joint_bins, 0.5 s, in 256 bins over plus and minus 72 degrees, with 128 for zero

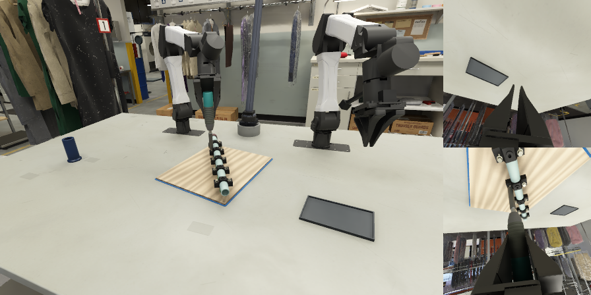R joints 53 -12 112 38 110 21, 302 -47 170, 65 30 -70, -42 91 0, 31. L joints -22 -14 116 53 88 -4, 312 402 128, 40 14 -91, -32 95 0, 12. Camera 971 268 381, -84 -35 -41, -37 93 -4

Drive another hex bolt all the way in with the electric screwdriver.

128 128 129 127 128 128 70 128 128 128 128 128 128 43
